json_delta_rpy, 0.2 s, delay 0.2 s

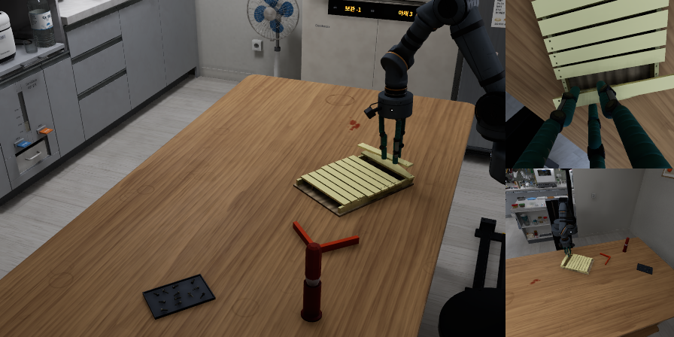R 433 30 82, -6 4 -100, 100 -2 -6, 35. Base. Camera 183 1660 945, 35 -80 -49, -92 -39 -2

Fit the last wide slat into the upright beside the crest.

{"arm": {"rotation": {"roll": -0.2, "pitch": 0.0, "yaw": -0.3}, "grip": 0.24}}
